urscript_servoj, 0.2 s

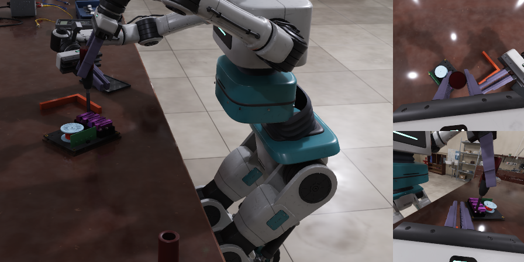R joints 60 30 -54 60 -46 96 -89, 471 -68 94, -43 87 -26, 90 44 0, 10. L joints 121 13 -107 93 -85 75 -101, 530 13 171, 43 0 -90, 1 -100 0, 37. Torso joints 222. Base. Camera 589 1675 758, -20 -88 -42, -98 21 4
servoj([1.0444, 0.5295, -0.9477, 1.0517, -0.8051, 1.6682, -1.5489]) # right
rq_move(236) # right
servoj([2.1187, 0.2287, -1.8597, 1.6262, -1.4851, 1.3044, -1.7578]) # left
rq_move(181) # left
set_torso([0.222])
set_base([0.000, 0.000, 0.0000])

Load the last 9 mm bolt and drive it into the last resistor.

servoj([1.0439, 0.5300, -0.9474, 1.0531, -0.8052, 1.6673, -1.5493]) # right
rq_move(235) # right
servoj([2.1158, 0.2288, -1.8599, 1.6237, -1.4835, 1.3045, -1.7607]) # left
rq_move(204) # left
